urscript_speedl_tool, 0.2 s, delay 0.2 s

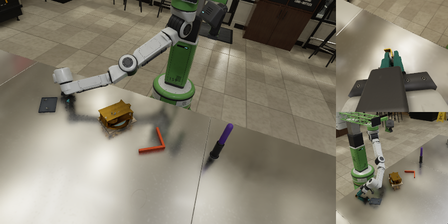R -504 821 1052, -37 64 68, 88 1 47, 13. Base. Camera 846, 12 68 73, 99 -17 0

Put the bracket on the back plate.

speedl(in_tool([-0.002, 0.000, 0.003, -0.01, -0.04, -0.01]), a=5)
rq_move(254)
set_base([0.000, 0.000, 0.00])
